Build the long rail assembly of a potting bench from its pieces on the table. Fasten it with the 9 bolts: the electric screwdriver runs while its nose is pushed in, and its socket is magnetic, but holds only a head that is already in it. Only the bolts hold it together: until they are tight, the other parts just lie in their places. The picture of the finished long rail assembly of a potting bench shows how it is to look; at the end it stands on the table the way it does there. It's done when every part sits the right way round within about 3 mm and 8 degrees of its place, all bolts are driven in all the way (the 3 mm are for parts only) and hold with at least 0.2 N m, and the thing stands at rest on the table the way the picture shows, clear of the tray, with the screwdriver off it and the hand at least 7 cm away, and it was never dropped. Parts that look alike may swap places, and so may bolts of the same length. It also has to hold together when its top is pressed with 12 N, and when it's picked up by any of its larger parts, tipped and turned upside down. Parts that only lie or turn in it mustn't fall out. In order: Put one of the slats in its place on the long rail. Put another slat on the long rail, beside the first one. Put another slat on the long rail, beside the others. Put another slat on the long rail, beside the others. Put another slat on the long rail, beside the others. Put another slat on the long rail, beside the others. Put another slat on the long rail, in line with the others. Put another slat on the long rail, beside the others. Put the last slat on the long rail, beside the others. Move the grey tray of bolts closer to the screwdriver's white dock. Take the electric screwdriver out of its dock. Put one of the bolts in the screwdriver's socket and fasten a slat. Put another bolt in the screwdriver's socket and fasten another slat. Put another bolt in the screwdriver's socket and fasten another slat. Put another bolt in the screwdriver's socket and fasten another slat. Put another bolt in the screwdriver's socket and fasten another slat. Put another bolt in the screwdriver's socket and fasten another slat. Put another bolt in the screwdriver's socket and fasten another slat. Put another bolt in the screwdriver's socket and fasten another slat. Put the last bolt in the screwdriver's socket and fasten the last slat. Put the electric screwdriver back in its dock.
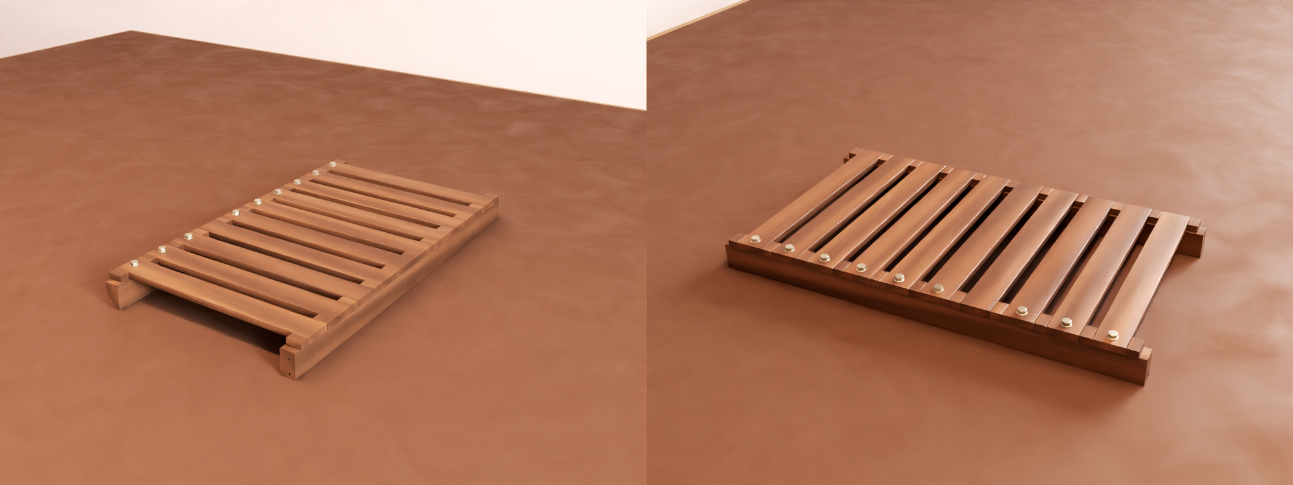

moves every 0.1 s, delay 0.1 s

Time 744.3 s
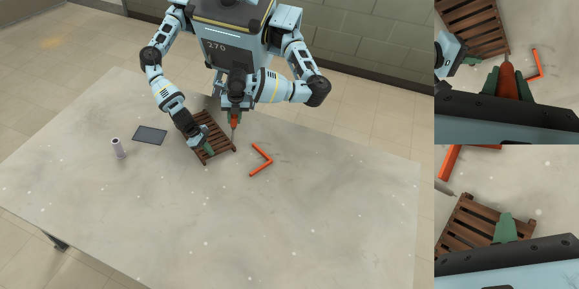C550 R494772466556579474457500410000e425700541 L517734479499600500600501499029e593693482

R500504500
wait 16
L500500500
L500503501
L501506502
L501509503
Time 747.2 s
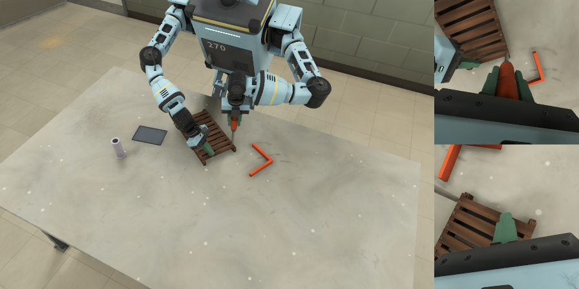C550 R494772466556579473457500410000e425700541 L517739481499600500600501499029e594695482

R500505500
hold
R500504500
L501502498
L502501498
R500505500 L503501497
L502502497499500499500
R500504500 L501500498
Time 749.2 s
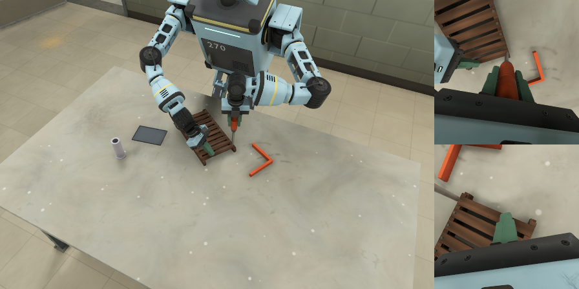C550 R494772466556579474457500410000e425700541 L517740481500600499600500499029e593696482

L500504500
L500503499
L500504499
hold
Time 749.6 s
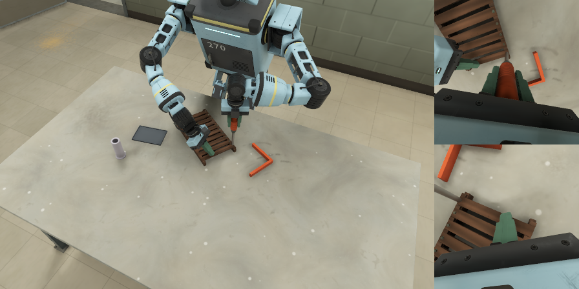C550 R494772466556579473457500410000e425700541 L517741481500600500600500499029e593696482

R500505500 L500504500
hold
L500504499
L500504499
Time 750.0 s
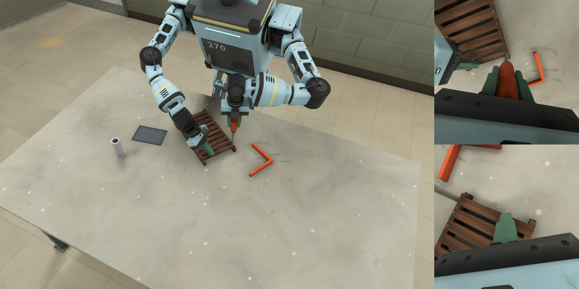C550 R494772466556579473457500410000e425700541 L517741481500600499600500499029e593696482

L500505499
hold
hold
hold
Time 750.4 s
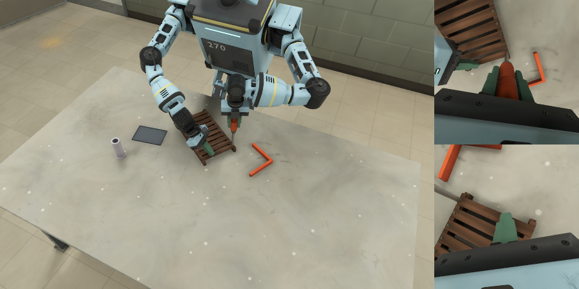C550 R494772466556579473457500410000e425700541 L517741481500600499600500499029e593697482

hold
hold
L500505499
hold
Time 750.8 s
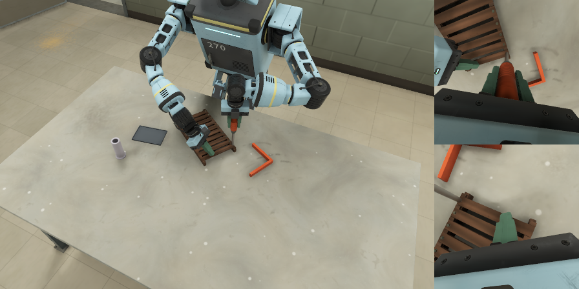C550 R494772466556579473457500410000e425700541 L517742481500600499600500499029e593697482

hold
hold
hold
hold
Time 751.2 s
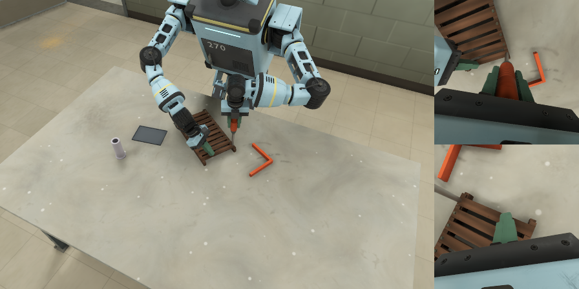C550 R494772466556579473457500410000e425700541 L517742481500600499600500499029e593697482

hold
L500505499
hold
hold
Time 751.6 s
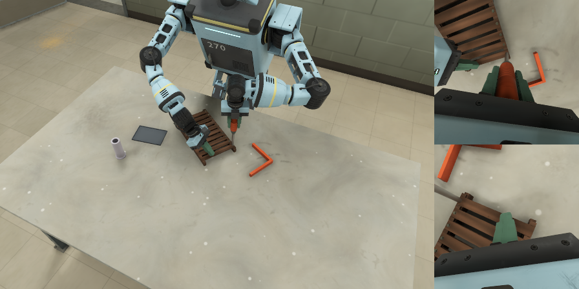C550 R494772466556579473457500410000e425700541 L517742481500600499600500499029e593697482

hold
hold
hold
hold
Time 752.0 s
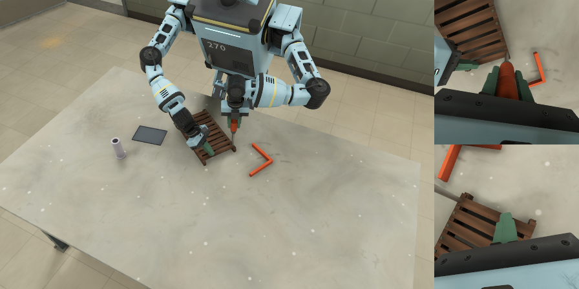C550 R494772466556579473457500410000e425700541 L517742481500600499600500499029e593697482

hold
L500505500
hold
L500504499
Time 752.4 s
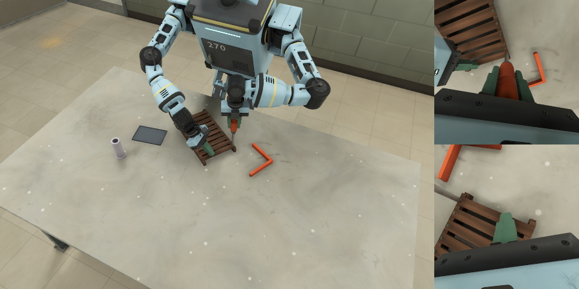C550 R494772466556579473457500410000e425700541 L517742481500600499600500499029e593697482

hold
L500504499
hold
hold
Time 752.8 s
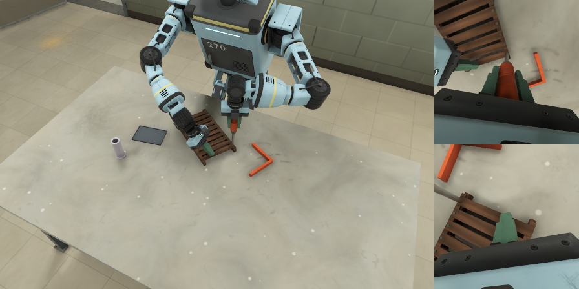C550 R494772466556579473457500410000e425700541 L517742481500600499600500499029e593697482

hold
L500505499
hold
hold
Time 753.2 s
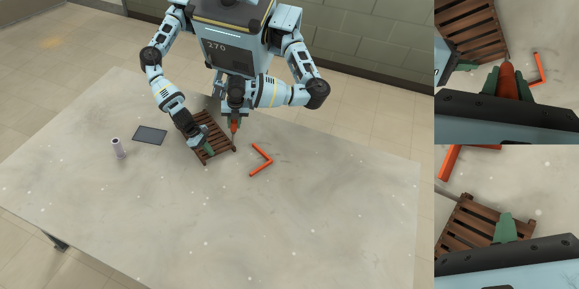C550 R494772466556579473457500410000e425700541 L517743481500600499600500499029e593697482

hold
hold
hold
Le496527506
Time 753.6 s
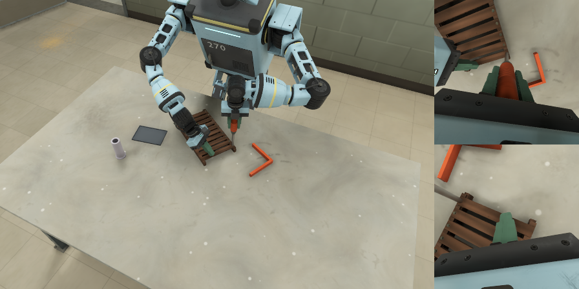C550 R494772466556579473457500410000e425700541 L517743481500600499600500499029e594697483

hold
hold
hold
hold
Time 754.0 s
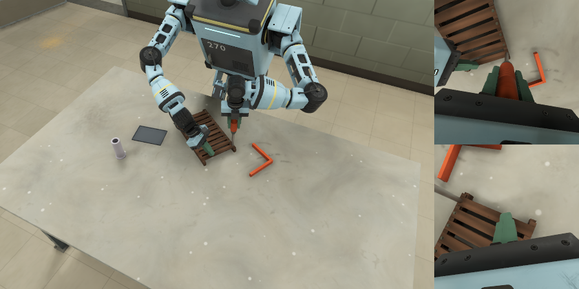C550 R494772466556579473457500410000e425700541 L517743481500600499600500499029e592704484

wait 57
L500503500
L500501500e502495499
L500498499
L500495499e502490498
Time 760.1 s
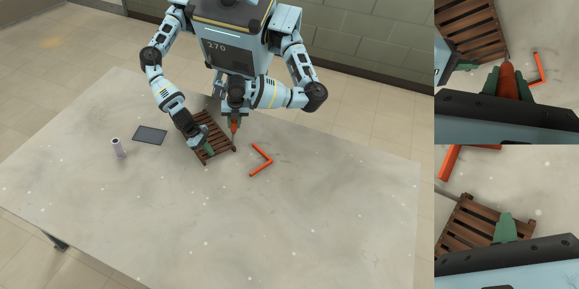C550 R494772466556579473457500410000e425700541 L517742481500600499600500499029e593702483

L500491499
R500504501 L500485499
L499486500
R500505501 L499489500e499489497
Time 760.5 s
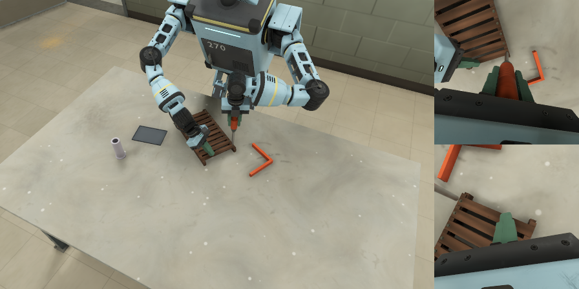C550 R494772466556579473457500410000e425700541 L517737481500600499600500499029e592698483

L500492499
L500494499e501489498
hold
L500498500
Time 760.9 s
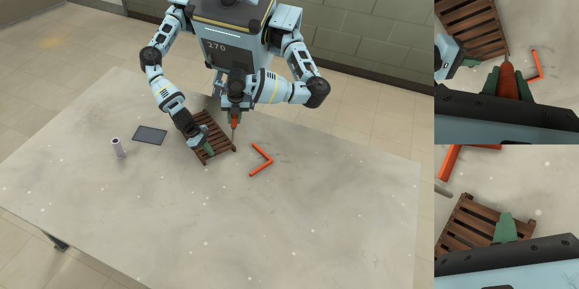C550 R494772466556579473457500410000e425700541 L517735481500600499600500499029e593694482

hold
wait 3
R500503501
R500500501 L500498499
R500494501501500500540 L500496500
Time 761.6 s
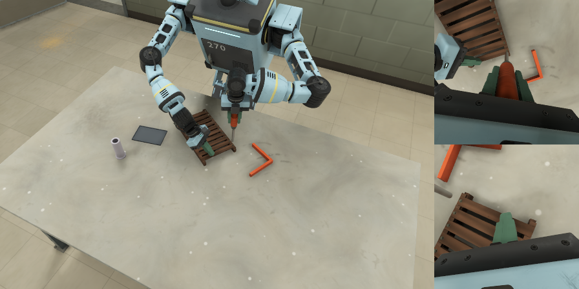C550 R494772466555579474457500410000e425700541 L517734481500600499600500499029e593694482

R501485500500500500540 L500494500
R501475500500500500540 L500493501
R499469500500500500540 L500492501
R498463500500500500527 L500491500
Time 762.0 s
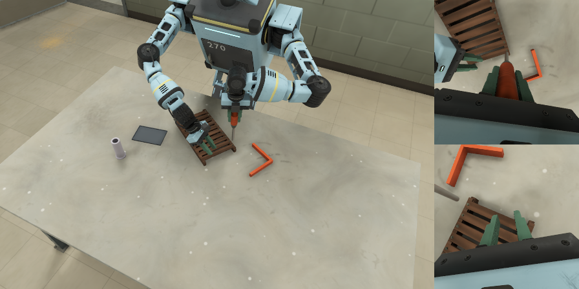C550 R494764466556579474457500410036e423696541 L517732481500600499600500499029e593693482

R499460501e492471499 L500491500e500490498
R501462501 L500491500
R501467501 L500492500e501488499
R500474500 L500494500
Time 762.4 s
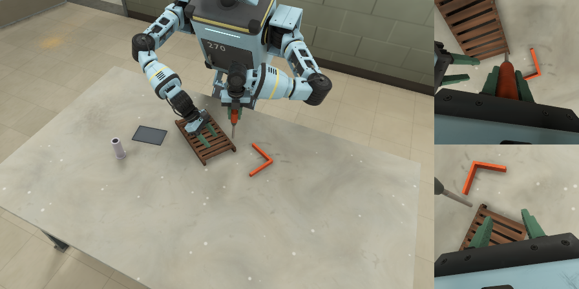C550 R494746466555579473457500410056e419683541 L517728481500600499600500499029e592689481

R500482499 L499496500
R501491500
L500498500
R500500500
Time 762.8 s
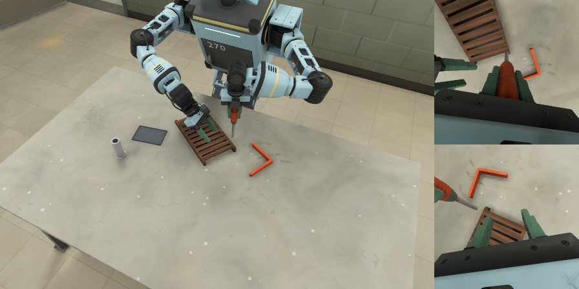C550 R494741466555579474457500410056e419680541 L517727481500600499600500499029e592688481

hold
hold
L500500500
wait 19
B501498500
B502494500
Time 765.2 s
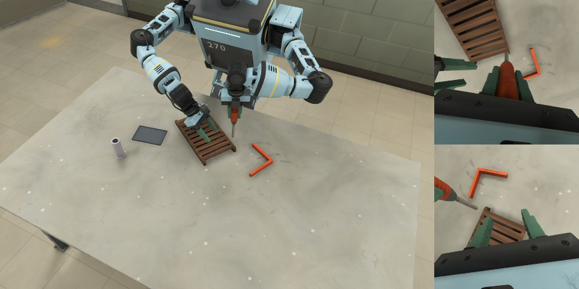C550 R494741466555579474457500410056e419680541 L517727481500600499600500499029e592688481

B503490500
B504485500
B506480500
B508476500
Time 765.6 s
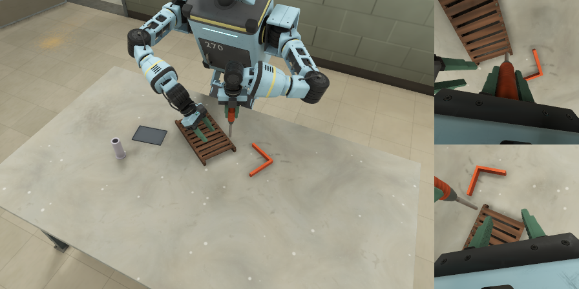C550 R489741467555579474457500410056e412680542 L512727481500600499600500499029e586688482

B509473500
B509470500
B510467500
B511466500
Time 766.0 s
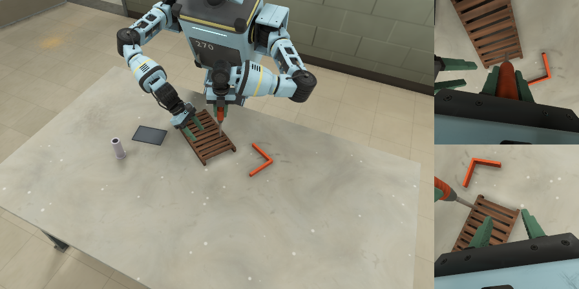C550 R476741468555579474457500410056e399680544 L499727483500600499600500499029e572688484

B511464500
B511463500
B512463500
B512463500
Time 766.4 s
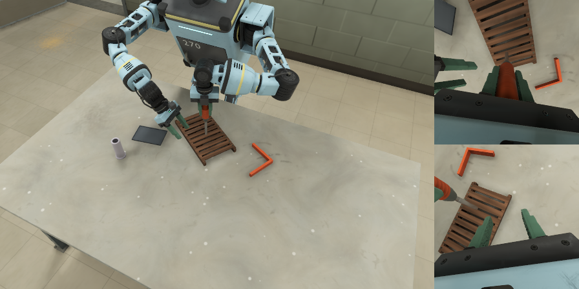C550 R459741471555579474457500410056e382680546 L482727486500600499600500499029e556688486

B511464500
B510465500
B510468500
B509470500
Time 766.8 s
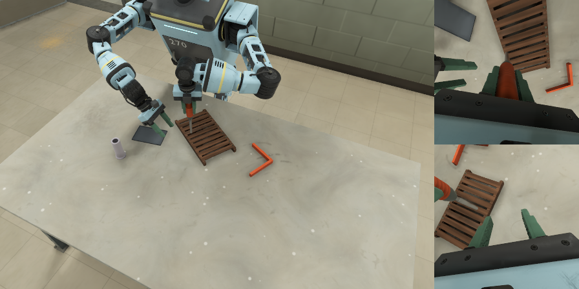C550 R443741473556579474457500410056e366680548 L466727488500600499600500499029e540688488

B508474500
B507477500
B506481500
B505486500
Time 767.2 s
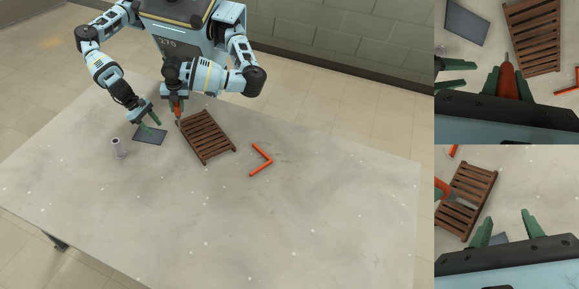C550 R432741475556579474457500410056e356680550 L454727490500600499600500499029e529688490

B503490500
B502495500
hold
hold
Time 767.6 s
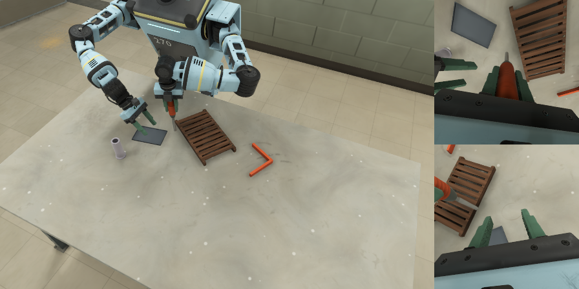C550 R428741475556579474457500410056e353680550 L451727490500600499600500499029e526688490

hold
hold
hold
hold
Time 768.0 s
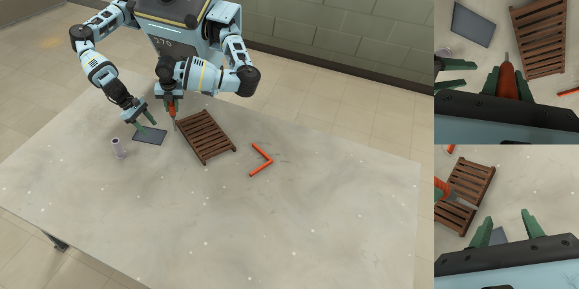C550 R428741475555579474457500410056e353680550 L451727490500600499600500499029e527688490

hold
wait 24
R496500500
R490500500
R480500501
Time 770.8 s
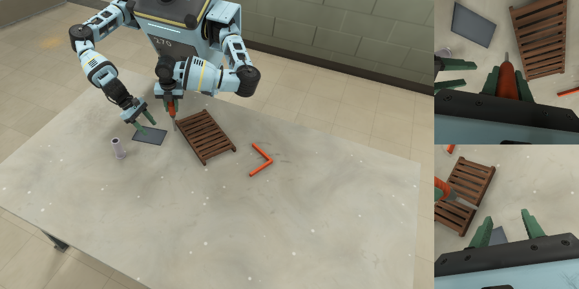C550 R427741475555579474457500410056e352680551 L451727490500600499600500499029e526688490

R471500502
R463500502
R458500502 L498499500500499500500
R454500502e479503516 L493498498500497500500
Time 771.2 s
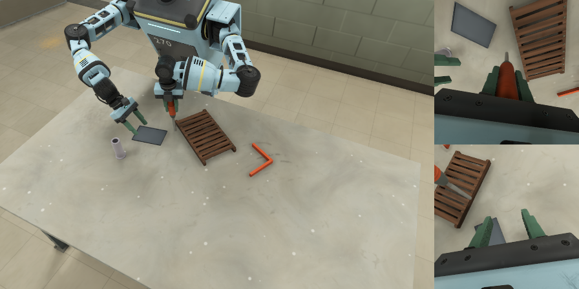C550 R413741476555579474457500410056e343682556 L451727490500600499600500499029e526688490

R453500503 L486495495500494500500
R453499502 L475492492500490500500e476489494
R454500502 L466491490500486500500e468484493
R454499501 L460488489500483500500
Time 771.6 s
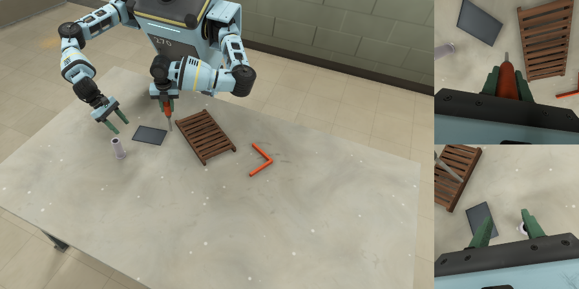C550 R393741477556579474457500410056e335684563 L443725487500600500599500511029e516684488

R453499502 L457486488499482500500
R454501503e490501511 L456487488499481500500
R455501503 L455488487500481501500
R457500501 L455488487500481501500
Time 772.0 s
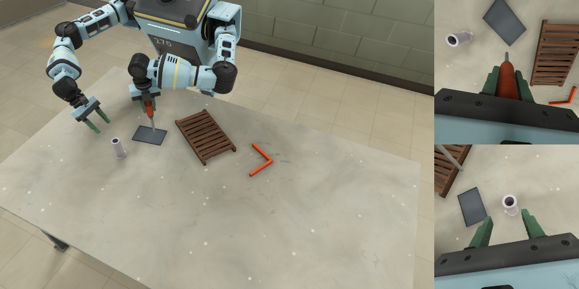C550 R373741478556579474457500410056e330685568 L424720482500600500593500538029e497680487

R460501501 L456488486499481501500
R468501500 L456488486499481501500
R477501501 L456488486499481500500
R487500500 L457489487499482500500
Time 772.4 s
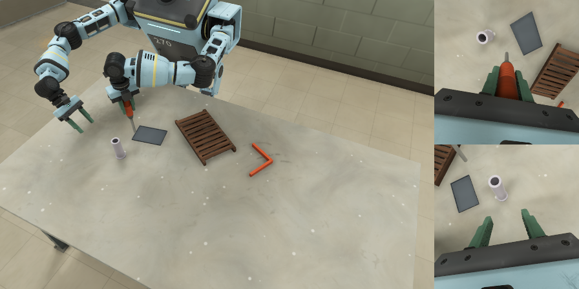C550 R357741478556579474457500410056e330687569 L405715476500600500578500563029e476675493

R493500500 L461492488499483501500
L469496490500486501500
L477500492500490501500
L486503495499494500500
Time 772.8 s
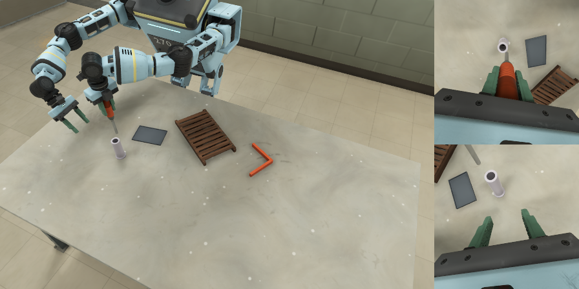C550 R354741478556579474457500410056e330687568 L389712471500600501561500579029e457671503

L494504497
L498503498
hold
hold
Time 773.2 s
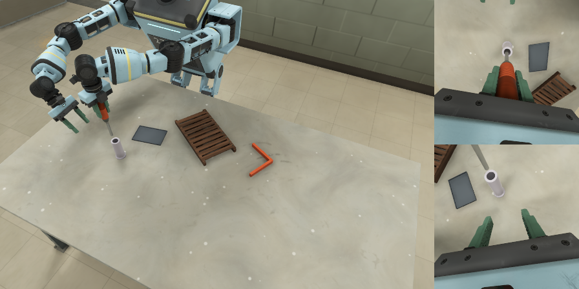C550 R354741478556579474457500410056e330687568 L387714470500600499559500581029e454671505

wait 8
L500500501
L501502501
L502506501
L502509500
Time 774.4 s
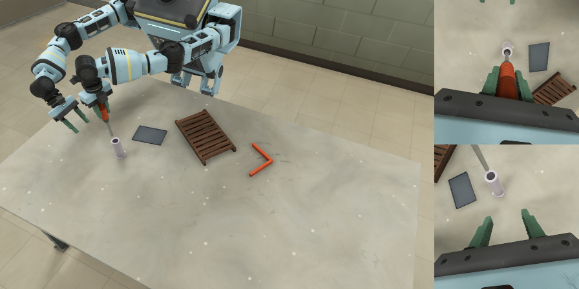C550 R354741478556579474457500410056e330687568 L387715470500600499559500581029e455672504

L502513501
L503517500
L502521500
L501523500
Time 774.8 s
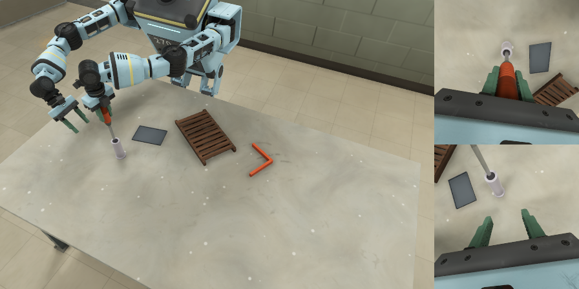C550 R354741478556579474457500410056e330687568 L388722470500600499559500581029e458676502

L500526500
L499528500
L499529501
L499527501
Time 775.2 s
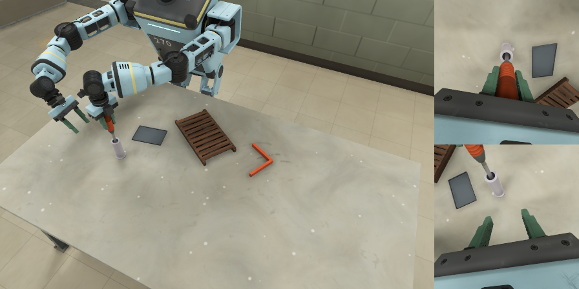C550 R354741478556579474457500410056e330687568 L388734470500600500559500581029e458683502

L500523500
L501517500
L500511500
L500506500
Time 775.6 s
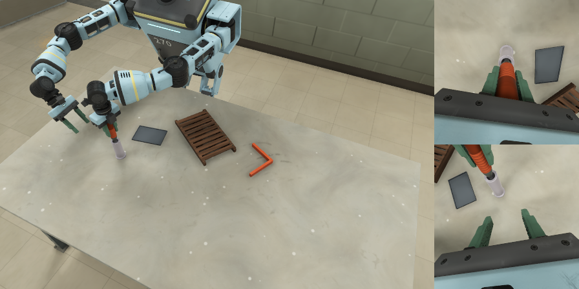C550 R354741478556579474457500410056e330687568 L388743470500600499559500581029e458687502

L500503500
L500501500
hold
hold
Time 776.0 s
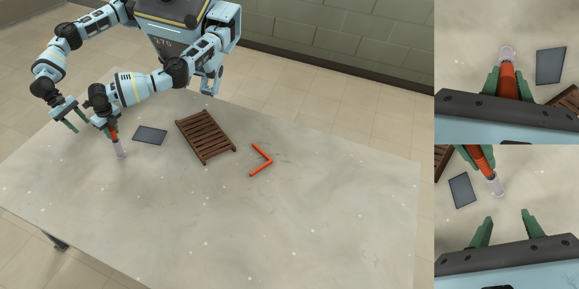C550 R354741478556579474457500410056e330687568 L388745470500600499559500581029e458688502

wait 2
L500500500
L500502500
L500504500
L500504500
L500503500
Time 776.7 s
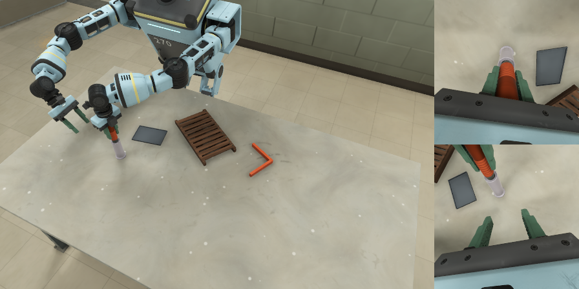C550 R354741478556579474457500410056e330687568 L388746470500600500559500581029e458689503

L500503500
hold
hold
hold
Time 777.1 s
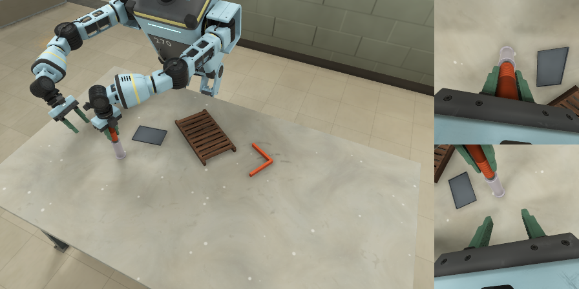C550 R355741478556579474457500410056e330687568 L388747470500600499559501581029e458689503

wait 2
L500502500500500500527
hold
L500501500
hold
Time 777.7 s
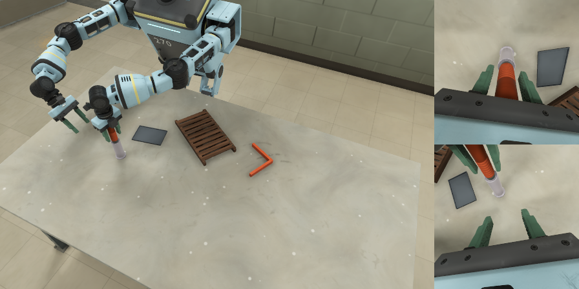C550 R354741478556579474457500410056e330687568 L388747470500600499559501581056e458689503

hold
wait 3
L500499500
L500497500
L500494500
